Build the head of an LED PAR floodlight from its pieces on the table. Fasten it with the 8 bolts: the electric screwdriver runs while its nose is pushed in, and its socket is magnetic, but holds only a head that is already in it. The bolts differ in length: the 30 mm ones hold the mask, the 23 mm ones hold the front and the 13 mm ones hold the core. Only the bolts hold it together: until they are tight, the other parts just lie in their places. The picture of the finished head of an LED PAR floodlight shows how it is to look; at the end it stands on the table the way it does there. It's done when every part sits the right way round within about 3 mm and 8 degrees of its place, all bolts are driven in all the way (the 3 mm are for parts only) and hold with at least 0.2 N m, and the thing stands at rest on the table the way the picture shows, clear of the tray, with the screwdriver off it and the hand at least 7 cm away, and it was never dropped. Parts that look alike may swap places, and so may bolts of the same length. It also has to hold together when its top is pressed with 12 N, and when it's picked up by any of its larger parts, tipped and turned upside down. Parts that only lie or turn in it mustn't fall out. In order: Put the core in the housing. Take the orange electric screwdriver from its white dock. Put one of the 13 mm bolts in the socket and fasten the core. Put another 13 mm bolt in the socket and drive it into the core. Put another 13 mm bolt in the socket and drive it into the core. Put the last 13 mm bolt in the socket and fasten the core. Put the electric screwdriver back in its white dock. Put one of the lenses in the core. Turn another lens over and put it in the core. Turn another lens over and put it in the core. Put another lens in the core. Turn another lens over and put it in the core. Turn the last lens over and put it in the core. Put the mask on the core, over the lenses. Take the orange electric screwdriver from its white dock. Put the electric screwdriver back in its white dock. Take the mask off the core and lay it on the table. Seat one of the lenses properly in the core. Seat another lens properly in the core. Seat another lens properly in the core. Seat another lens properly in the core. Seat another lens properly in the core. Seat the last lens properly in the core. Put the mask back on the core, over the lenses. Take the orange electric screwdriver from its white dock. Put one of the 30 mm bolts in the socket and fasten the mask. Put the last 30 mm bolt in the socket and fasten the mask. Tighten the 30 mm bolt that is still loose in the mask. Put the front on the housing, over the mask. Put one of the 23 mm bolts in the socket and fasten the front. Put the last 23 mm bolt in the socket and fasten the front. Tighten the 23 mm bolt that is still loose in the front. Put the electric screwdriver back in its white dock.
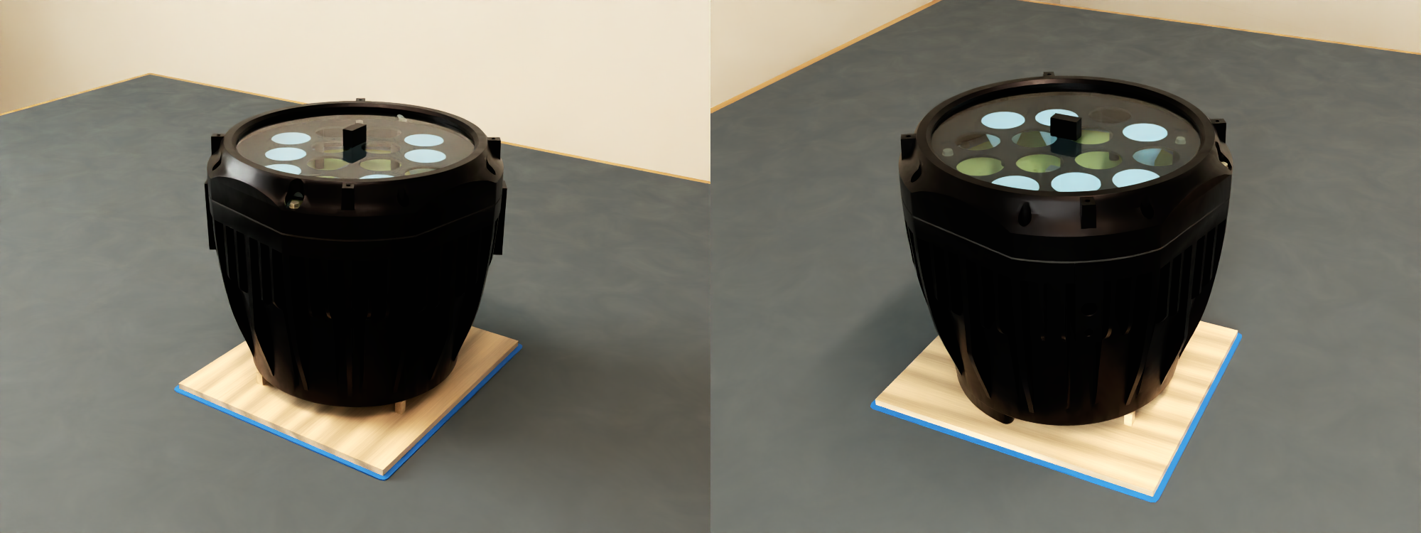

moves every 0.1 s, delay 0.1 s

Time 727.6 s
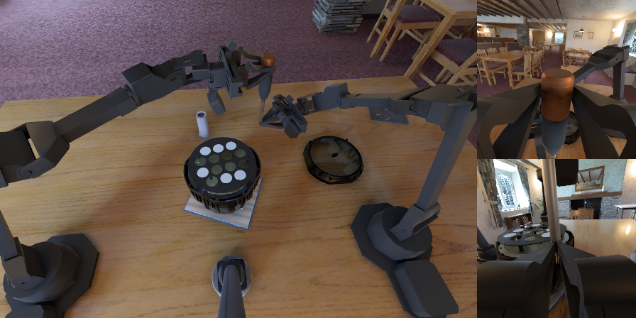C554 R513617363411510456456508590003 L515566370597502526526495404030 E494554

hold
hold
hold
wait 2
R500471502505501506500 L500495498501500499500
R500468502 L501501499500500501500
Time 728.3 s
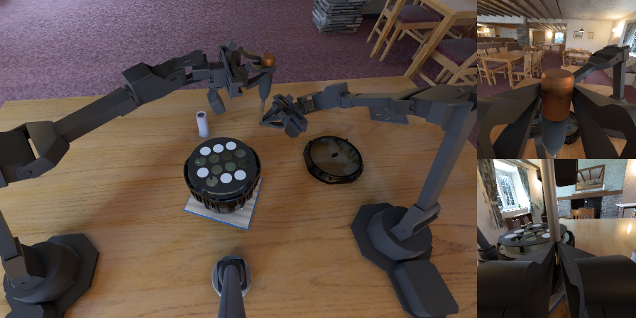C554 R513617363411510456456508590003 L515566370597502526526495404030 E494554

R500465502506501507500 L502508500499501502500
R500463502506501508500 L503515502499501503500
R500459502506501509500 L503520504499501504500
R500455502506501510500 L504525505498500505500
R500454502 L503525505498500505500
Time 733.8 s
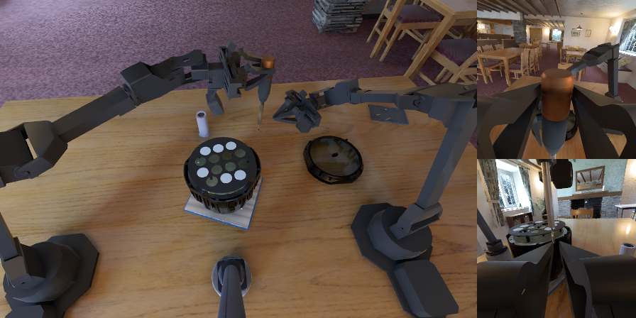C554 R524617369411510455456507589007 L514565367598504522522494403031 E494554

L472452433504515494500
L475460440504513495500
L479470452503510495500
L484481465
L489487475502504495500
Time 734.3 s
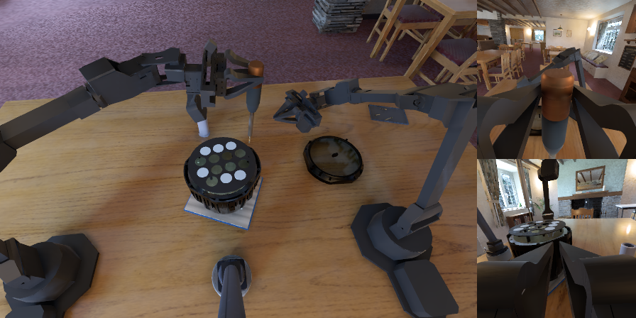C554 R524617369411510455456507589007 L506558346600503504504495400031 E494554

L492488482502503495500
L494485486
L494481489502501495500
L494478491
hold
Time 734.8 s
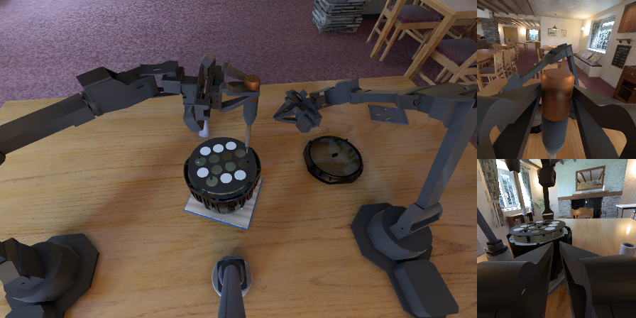C554 R524617369411510455456507589007 L506562343600502502502495400031 E494554

hold
L494475491503500496500
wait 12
L494475491
L495479491
L496483491
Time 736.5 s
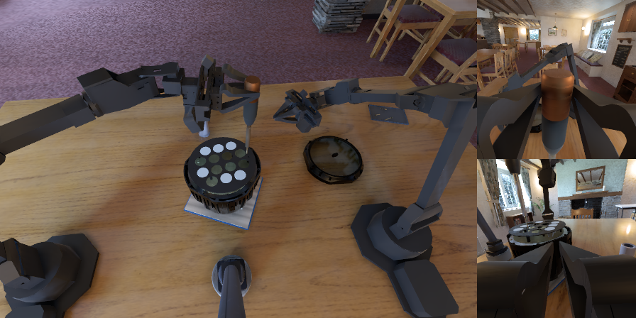C554 R524617369411510455456507589007 L506562344600503502502495400031 E494554

L498488492
L499490492
L499489492
L499487493501500496500
hold
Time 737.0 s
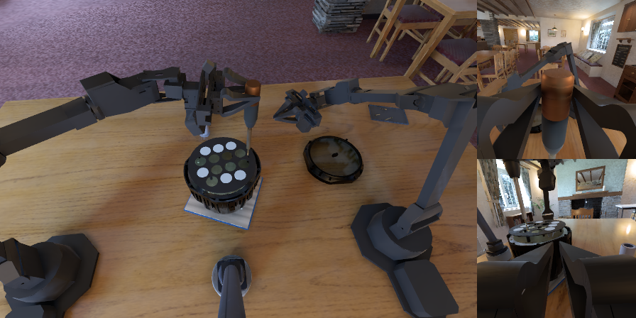C554 R524617369411510455456507589007 L506565343600502502502496400031 E494554

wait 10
L499483495
L501482495502501496500
L502482495
L502483495
L500484498502500497500
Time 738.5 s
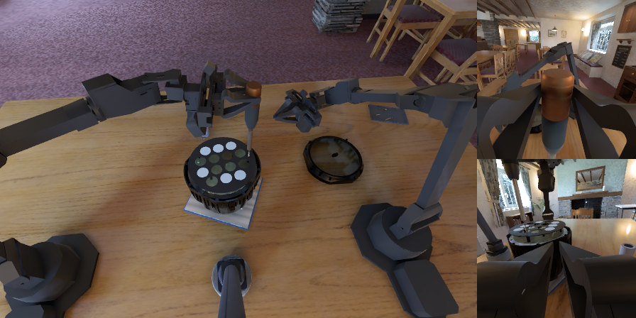C554 R524616369411510455456507589007 L507565343600502503503496400031 E494554

L497485501501500497500
L496485502501499497500
hold
L497484500
L499484497501500497500
L500484495501501497500
hold
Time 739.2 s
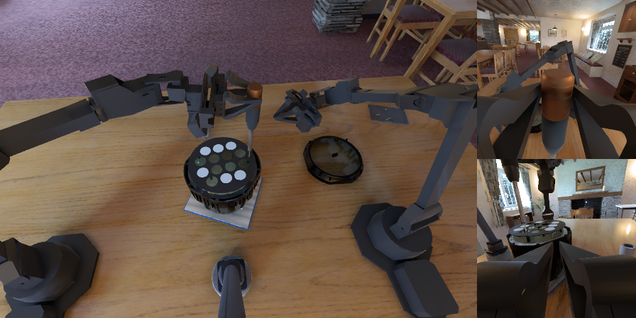C554 R524616369411510455456507589007 L507566343600502503503496400031 E494554

L499484497
L497484500501500497500
L496483502
L495482502501499496500
L497482500
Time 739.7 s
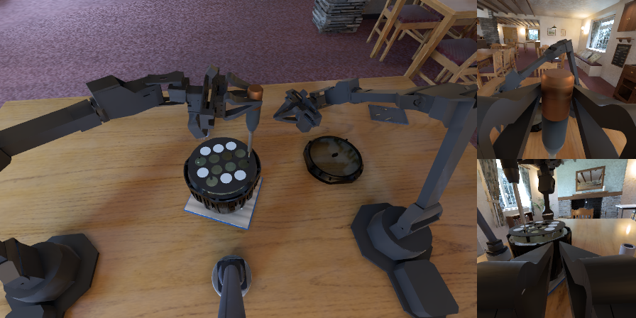C554 R524616369411510455456507589007 L507567343600503502502495400031 E494554

L499482497501500496500
L500483495
hold
L499484497
L498485500501500497500
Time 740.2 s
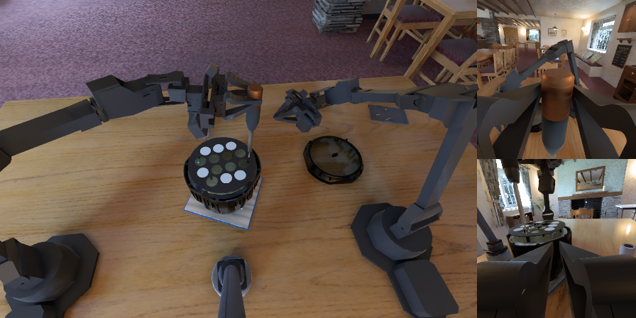C554 R524616369411510455456507589007 L507567343600502502503495400031 E494554

L498486501
L498485502
hold
L497483502502499497500
L496481501
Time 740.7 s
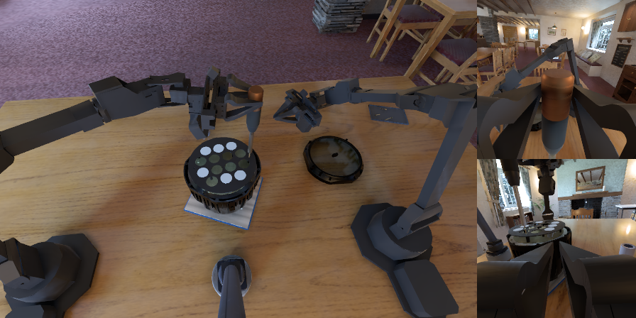C554 R524616369411510455456507589007 L508568344600503502502494400031 E494554

hold
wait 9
L496483500
L495486499
L495490499
L495493499
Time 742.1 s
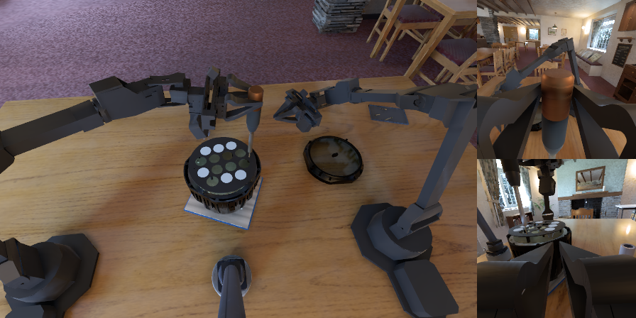C554 R524616369411510455456507589007 L508569344600503502503495400031 E494554

L495495500
L495495500
L495493500
L496491501
hold
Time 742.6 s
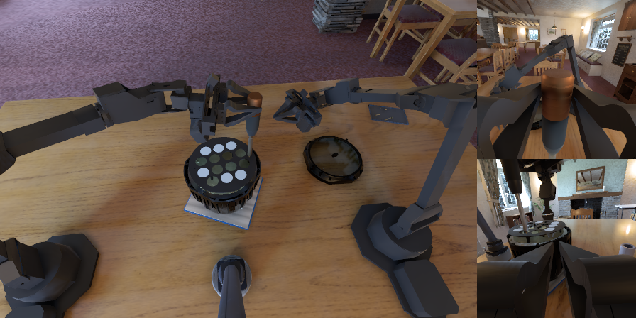C554 R524616369411510455456507589007 L508572344600503502503496400031 E494554

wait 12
L497489501
L496489501
hold
L496485503
L497481503
L498478500
L499475497
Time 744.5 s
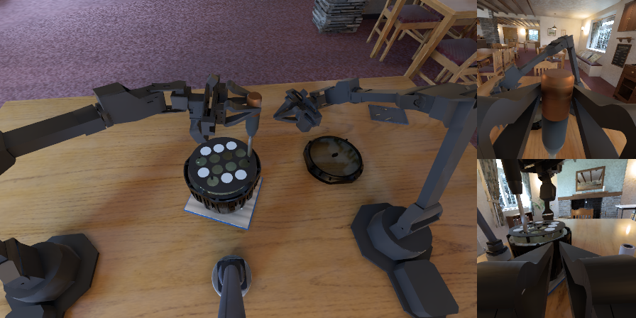C554 R524616369411510455456507589007 L507572344600503502503495400031 E494554

L497475495
L496476492
hold
L496475490
L496476490
L497478491
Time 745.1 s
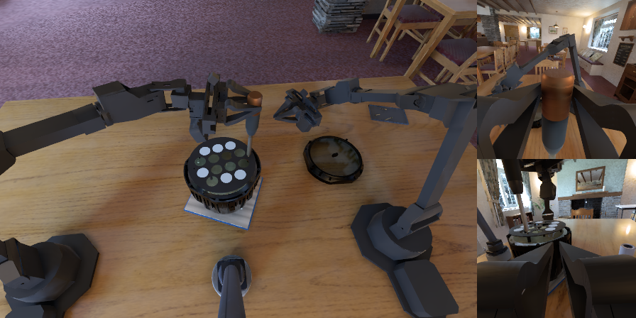C554 R524616369411510455456506589007 L508572344600504504504494400031 E494554

L499479493
L501480495
L500480498
L498480500
L495478498
L492478497
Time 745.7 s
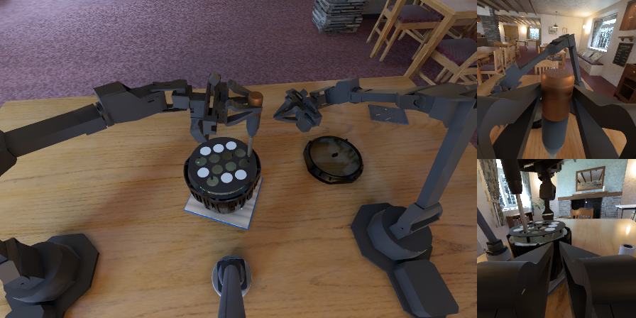C554 R524616369411510455456506589007 L508572344600504503503495400031 E494554

L493484498501500497500
L495493500501500499500
L498501501500500500500
L500510502500500502500
L502519503499500504500
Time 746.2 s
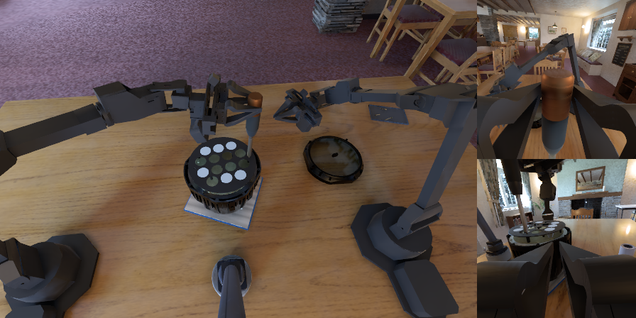C554 R524616369411510455456506589007 L508572344600504502503494400031 E494554

L503526504499500505500
L503525503
L502524503
hold
L502523502
